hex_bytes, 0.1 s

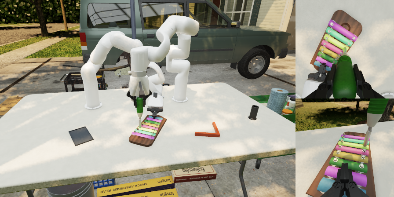R 42 555 988, -11 33 -94, -99 0 12, 0. L -44 420 883, 1 100 -3, -98 0 -17, 35. Camera 1360, 0 41 91, 100 0 0

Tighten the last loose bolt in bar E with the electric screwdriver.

800800800800800800FFF8277CB7C3800800800FFF
